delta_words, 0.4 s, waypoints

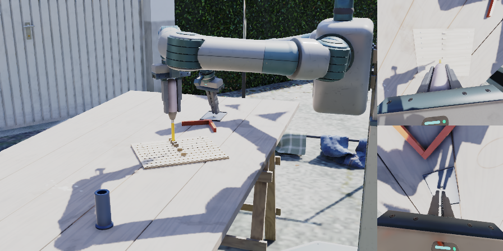R 116 586 2153, 21 95 23, -74 0 68, 7. L -66 443 1660, 1 100 0, 91 -1 41, 35. Base. Camera 618, 0 29 96, 100 2 0

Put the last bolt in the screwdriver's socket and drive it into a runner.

R down 3 near 2 tipaway 0 open 2 L left 66 down 13 near 71 ccw 6 close 35 B500500500
